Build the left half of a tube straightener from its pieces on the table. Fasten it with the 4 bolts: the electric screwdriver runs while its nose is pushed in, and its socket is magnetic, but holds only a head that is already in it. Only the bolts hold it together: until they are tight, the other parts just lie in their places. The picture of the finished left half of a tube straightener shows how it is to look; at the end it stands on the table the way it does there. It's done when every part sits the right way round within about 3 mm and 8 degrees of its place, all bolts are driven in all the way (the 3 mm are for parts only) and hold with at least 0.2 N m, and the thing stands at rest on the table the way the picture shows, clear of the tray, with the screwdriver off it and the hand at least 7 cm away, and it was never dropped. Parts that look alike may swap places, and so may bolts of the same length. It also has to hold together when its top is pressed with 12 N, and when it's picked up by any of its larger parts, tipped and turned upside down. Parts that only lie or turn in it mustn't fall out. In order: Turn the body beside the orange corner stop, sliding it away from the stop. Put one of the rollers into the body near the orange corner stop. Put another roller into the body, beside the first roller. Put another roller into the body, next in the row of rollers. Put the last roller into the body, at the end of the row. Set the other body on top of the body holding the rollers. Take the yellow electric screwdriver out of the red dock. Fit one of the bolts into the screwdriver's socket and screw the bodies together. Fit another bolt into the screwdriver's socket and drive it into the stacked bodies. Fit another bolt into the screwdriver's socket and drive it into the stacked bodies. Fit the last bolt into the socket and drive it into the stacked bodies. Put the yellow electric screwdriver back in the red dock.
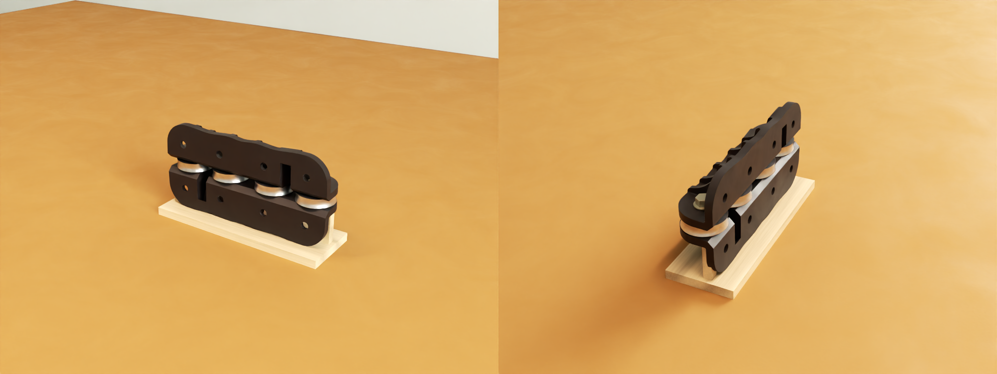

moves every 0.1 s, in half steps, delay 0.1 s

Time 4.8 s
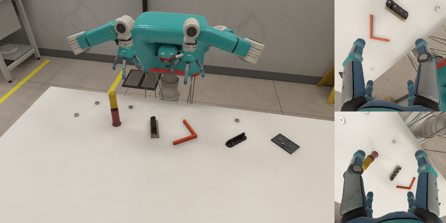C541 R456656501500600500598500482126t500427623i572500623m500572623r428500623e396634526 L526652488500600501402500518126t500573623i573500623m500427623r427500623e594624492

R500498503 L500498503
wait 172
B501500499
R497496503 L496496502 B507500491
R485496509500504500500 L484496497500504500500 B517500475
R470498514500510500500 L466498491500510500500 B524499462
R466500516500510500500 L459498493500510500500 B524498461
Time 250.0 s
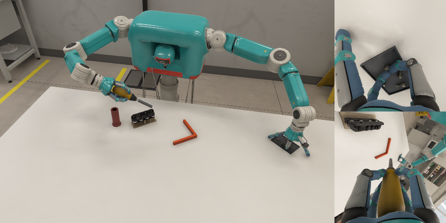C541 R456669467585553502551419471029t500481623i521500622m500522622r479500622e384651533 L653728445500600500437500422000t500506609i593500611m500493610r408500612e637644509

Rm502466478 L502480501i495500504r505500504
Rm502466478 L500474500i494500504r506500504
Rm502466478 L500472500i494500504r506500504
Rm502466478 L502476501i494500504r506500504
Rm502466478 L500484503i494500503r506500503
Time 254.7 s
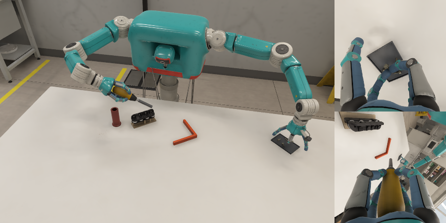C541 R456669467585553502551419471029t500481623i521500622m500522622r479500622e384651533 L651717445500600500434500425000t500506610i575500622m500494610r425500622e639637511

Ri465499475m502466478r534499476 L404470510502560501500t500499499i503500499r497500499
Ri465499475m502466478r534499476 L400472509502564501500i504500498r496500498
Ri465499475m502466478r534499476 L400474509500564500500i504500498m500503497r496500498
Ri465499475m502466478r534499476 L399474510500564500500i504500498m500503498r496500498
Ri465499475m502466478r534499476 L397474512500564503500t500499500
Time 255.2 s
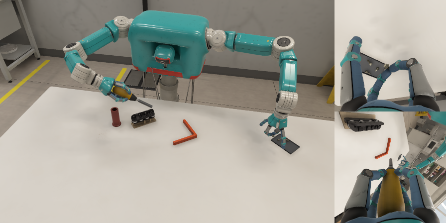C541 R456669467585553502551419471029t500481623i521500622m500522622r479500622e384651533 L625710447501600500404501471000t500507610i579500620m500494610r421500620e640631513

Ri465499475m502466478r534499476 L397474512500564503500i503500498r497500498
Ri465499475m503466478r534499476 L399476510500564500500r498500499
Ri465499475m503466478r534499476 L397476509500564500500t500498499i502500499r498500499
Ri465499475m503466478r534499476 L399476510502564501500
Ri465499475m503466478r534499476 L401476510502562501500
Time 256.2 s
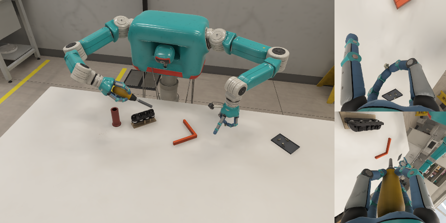C541 R456669467585553502551419471029t500481623i521500622m500522622r479500622e384651533 L570698451500600500439500579000t500507611i585500618m500494610r416500617e627638496

Ri465499475m503466478r534499476 L399474510500564500500
Ri465499475m503466478r534499476 L399476510500564500500i503500498
Ri465499475m503466478r534499476 L399478510500564500500
Ri465499475m503466478r534499476 L399476510499564502500
Ri465499475m503466478r534499476 L399474510500562503500
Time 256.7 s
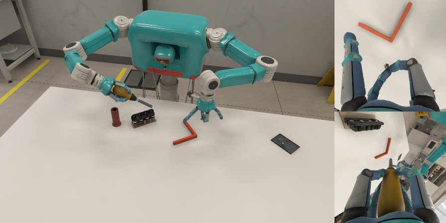C541 R456669467585553502551419471029t500481623i521500622m500522622r479500622e384651533 L543692454500600500494500600000t500506611i588500615m500494610r415500617e609642482

Ri465499475m503466478r534499476 L399476510500562503500
Ri465499475m503466478r534499476 L402480513504558511500
Ri465499475m503466478r534499476 L412486513513552526500
Ri465499475m503466478r534499476 L429492514520540539500
Ri465499475m503466478r534499476 L449502515528526548500
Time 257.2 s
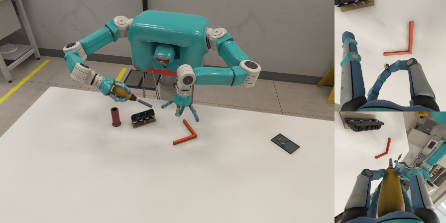C541 R456669467585553502551419471029t500481623i521500622m500522622r479500622e384651533 L516687457491599506548499588000t500506611i589500614m500494610r415500617e589643474

Ri465499475m503466478r534499476 L465508515532514552500
Ri465499475m503466478r534499476 L476512514537504553500
Ri465499475m503466478r534499476 L480516515537500553500
Ri465499475m503466478r534499476 L482518516537500553500
Ri465499475m503466478r534499476 L478520521535500549500
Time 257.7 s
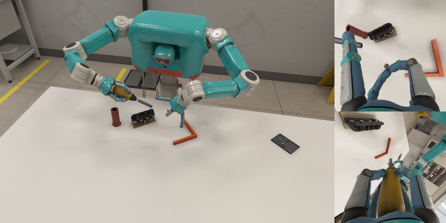C541 R456669467585553502551419471029t500481623i521500622m500522622r479500622e384651533 L505690461450579536558500581000t500506610i589500614m500494610r415500617e593658478

Ri465499475m503466478r534499476 L473524524528500541500
Ri465499475m503466478r534499476 L470524524520500529500
Ri465499475m503466478r534499476 L474518523
Ri465499475m503466478r534499476 L482510516
Rt501525485i465499475m503466478r534499476
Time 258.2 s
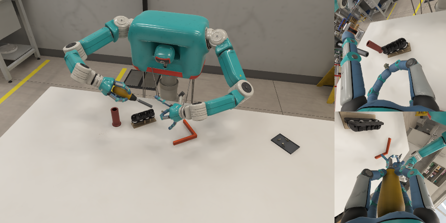C541 R456669467585553502551419471029t500481623i521500622m500522622r479500622e384651533 L497695466429549551558500581000t500506610i589500614m500494610r415500617e592674484

Rt501525485i465499475m503466478r534499476
Rt501525485i465499475m503466478r534499476
Rt501525485i465499475m503466478r534499476
Rt501525485i465499475m503466478r534499476
Rt501525485i465499475m503466478r534499476
Rt501525485i465499475m503466478r534499476
Rt501525485i465499475m503466478r534499476
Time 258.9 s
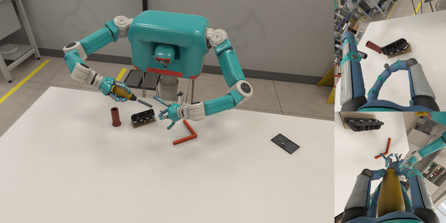C541 R456669467585553502551419471029t500481623i521500622m500522622r479500622e384651533 L496696467430550550558500581000t500506610i589500614m500494610r415500617e591675484

Rt501525485i465499475m503466478r534499476
Rt501525485i465499475m503466478r534499476
Rt501525485i465499475m503466478r534499476
Rt501525485i465499475m503466478r534499476
Rt501525485i465499475m503466478r534499476
Rt501525485i465499475m503466478r534499476
Rt501525485i465499475m503466478r534499476
Rt501525485i465499475m503466478r534499476
Rt501525485i465499475m503466478r534499476
Rt501525485i465499475m503466478r534499476
Rt501525485i465499475m503466478r534499476
Rt501525485i465499475m503466478r534499476
Rt501525485i465499475m503466478r534499476
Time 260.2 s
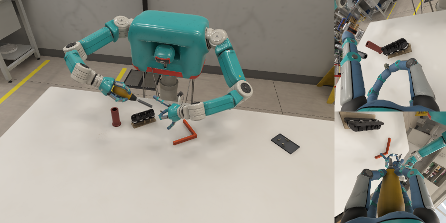C541 R456669467585553502551419471029t500481623i521500622m500522622r479500622e384651533 L496696467430550550558500581000t500506610i589500614m500494610r415500617e591675484

Rt501525485i465499475m503466478r534499476
Rt501525485i465499475m503466478r534499476
Rt501525485i465499475m503466478r534499476
Rt501525485i465499475m503466478r534499476
Rt501525485i465499475m503466478r534499476
Rt501525485i465499475m503466478r534499476
Rt501525485i465499475m503466478r534499476
Rt501525485i465499475m503466478r534499476
Rt501525485i465499475m503466478r534499476
Rt501525485i465499475m503466478r534499476
Rt501525485i465499475m503466478r534499476
Rt501525485i465499475m503466478r534499476
Rt501525485i465499475m503466478r534499476
Rt501525485i465499475m503466478r534499476
Rt501525485i465499474m503466478r534499476
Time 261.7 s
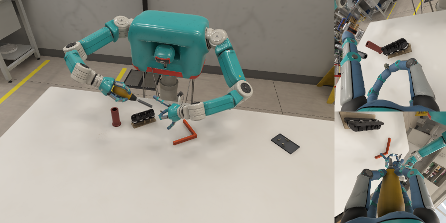C541 R456669467585553502551419471029t500481623i521500622m500522622r479500622e384651533 L496696467430550550558500581000t500506610i589500614m500494610r415500617e591675484

Rt501525485i465499474m503466478r534499476
Rt501525485i465499475m503466478r534499476
Rt501525485i465499475m503466478r534499476
Rt501525485i465499475m503466478r534499476
Rt501525485i465499475m503466478r534499476
Rt501525485i465499475m503466478r534499476
Rt501525485i465499475m503466478r534499476
Rt501525485i465499475m503466478r534499476
Rt501525485i465499475m503466478r534499476
Rt501525485i465499475m503466478r534499476
Rt501525485i465499475m503466478r534499476
Rt501525485i465499475m503466478r534499476
Rt501525485i465499475m503466478r534499476
Rt501525485i465499475m503466478r534499476
Rt501525485i465499475m503466478r534499476
Rt501525485i465499475m503466478r534499476
Rt501525485i465499475m503466478r534499476
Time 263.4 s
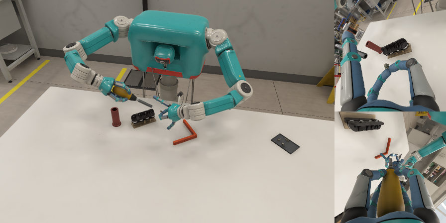C541 R456669467585553502551419471029t500481623i521500622m500522622r479500622e384651533 L496696467430550550558500581000t500506610i589500614m500494610r415500617e591675484

Rt501525485i465499475m503466478r534499476
Rt501525485i465499475m503466478r534499476
Rt501525485i465499475m503466478r534499476
Rt501525485i465499475m503466478r534499476
Rt501525485i465499475m503466478r534499476
Rt501525485i465499475m503466478r534499476
Rt501525485i465499475m503466478r534499476
Rt501525485i465499475m503466478r534499476
Rt501525485i465499475m503466478r534499476
Rt501525485i465499475m503466478r534499476
Rt501525485i465499475m503466478r534499476
Rt501525485i465499475m503466478r534499476
Rt501525485i465499475m503466478r534499476
Rt501525485i465499475m503466478r534499476
Rt501525485i465499475m503466478r534499476
Rt501525485i465499475m503466478r534499476
Rt501525485i465499475m503466478r534499476
Rt501525485i465499475m503466478r534499476
Rt501525485i465499475m503466478r534499476
Rt501525485i465499475m503466478r534499476
Rt501525485i465499475m503466478r534499476
Rt501525485i465499475m503466478r534499476
Rt501525485i465499475m503466478r534499476
Rt501525485i465499475m503466478r534499476
Rt501525485i465499475m503466478r534499476
Rt501525485i465499475m503466478r534499476
Rt501525485i465499475m503466478r534499476
Rt501525485i465499475m503466478r534499476
R503494503497498503500t501525485i465499475m503466478r534499476
R514484499490490510500t501525485i465499475m503466478r534499476
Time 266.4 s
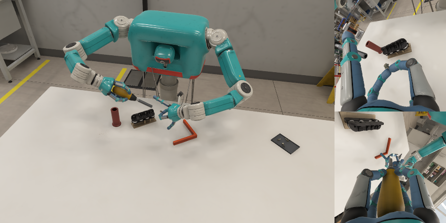C541 R456669467585553502551419471029t500481623i521500622m500522622r479500622e384651533 L496696467430550550558500581000t500506610i589500614m500494610r415500617e591675484

R528476497483482517500t501525485i465499475m503466478r534499476
R535472495479480522500t501525485i465499475m503466478r534499476
R535472495478478523500t501525485i465499475m503466478r534499476
R535472495478478523500t501525485i465499475m503466478r534499476
R537472496479478522500t501525485i465499475m503466478r534499476
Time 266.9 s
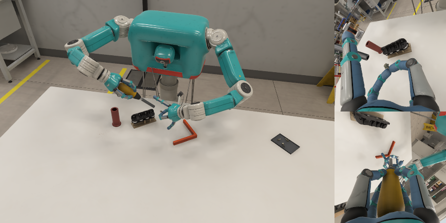C541 R463665466575566505566426491029t500481623i521500622m500522622r479500622e390643526 L496696467430550550558500581000t500506610i589500614m500494610r415500617e591675484

R535474498479478522500t501525485i465499475m503466478r534499476
R533476498481480520500t501525485i465499475m503466478r534499476
R529488503486488514500t501525485i465499475m503466478r534499476
R522498505494494508500t501525485i465499475m503466478r534499476
R512500505497498503500t501525485i465499475m503466478r534499476
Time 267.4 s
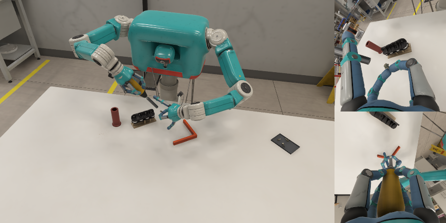C541 R471660465560580505578440516029t500481623i521500622m500522622r479500622e399635520 L496696467430550550558501581000t500506610i589500614m500494610r415500617e591675484

R503496503t501525485i465499475m503466478r534499476
Rt501525485i465499475m503466478r534499476
Rt501525485i465499475m503466478r534499476
Rt501525485i465499475m503466478r534499476
Rt501525485i465499475m503466478r534499476
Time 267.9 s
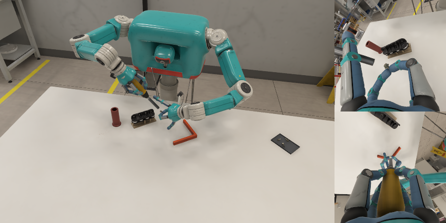C541 R473661465559581505579441517029t500481623i521500622m500522622r479500622e400634520 L496696467430550550558500581000t500506610i589500614m500494610r415500617e591675484

Rt501525485i465499475m503466478r534499476
Rt501525485i465499475m503466478r534499476
Rt501525485i465499475m503466478r534499476
Rt501525485i465499475m503466478r534499476
Rt501525485i465499475m503466478r534499476 Lm500503499
Rt501525485i465499475m503466478r534499476
Rt501525485i465499475m503466478r534499476 Lt500498499
Rt501525485i465499475m503466478r534499476 Lm500503498
Rt501525485i465499475m503466478r534499476
Rt501525485i465499475m503466478r534499476
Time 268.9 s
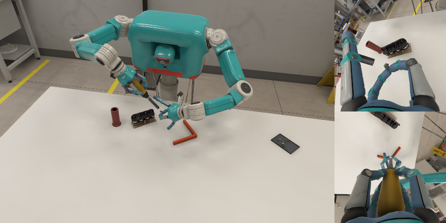C541 R473661465559581505579441517029t500481623i521500622m500522622r479500622e400635520 L496696467430550550558500581000t500506611i589500614m500494611r415500617e591675484

Rt501525485i465499475m503466478r534499476
Rt501525485i465499475m503466478r534499476
Rt501525485i465499475m503466478r534499476
Rt501525485i465499475m503466478r534499476
Rt501525485i465499475m503466478r534499476
Rt501525485i465499475m503466478r534499476
Rt501525485i465499475m503466478r534499476
Rt501525485i465499475m503466478r534499476
Rt501525485i465499475m503466478r534499476
Rt501525485i465499475m503466478r534499476
Rt501525485i465499475m503466478r534499476
Rt501525485i465499475m503466478r534499476
Rt501525485i465499475m503466478r534499476
Rt501525485i465499475m503466478r534499476
Rt501525485i465499475m503466478r534499476
Rt501525485i465499475m503466478r534499476
Rt501525485i465499475m503466478r534499476
Rt501525485i465499475m503466478r534499476
Rt501525485i465499475m503466478r534499476
Rt501525485i465499475m503466478r534499476
Rt501525485i465499475m503466478r534499476
Rt501525485i465499475m503466478r534499476
Rt501525485i465499475m503466478r534499476
Rt501525485i465499475m503466478r534499476 Lm500504497
Rt501525485i465499475m503466478r534499476
Rt501525485i465499475m503466478r534499476
Rt501525485i465499475m503466478r534499476 L500492503500500503500
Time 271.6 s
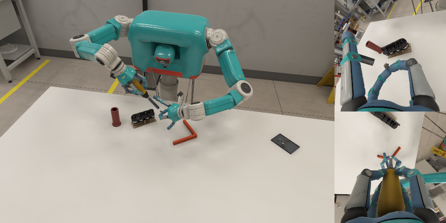C541 R473661465559581505579441517029t500481623i521500622m500522622r479500622e400635520 L496696467430550550558500581000t500506611i589500614m500494611r415500617e591675484

Rt501525485i465499475m503466478r534499476 L499486502
Rt501525485i465499475m503466478r534499476 L499484502499498504500
Rt501525485i465499475m503466478r534499476 L499484502499498504500
Rt501525485i465499475m503466478r534499476 L496484502
Rt501525485i465499475m503466478r534499476 L492484501
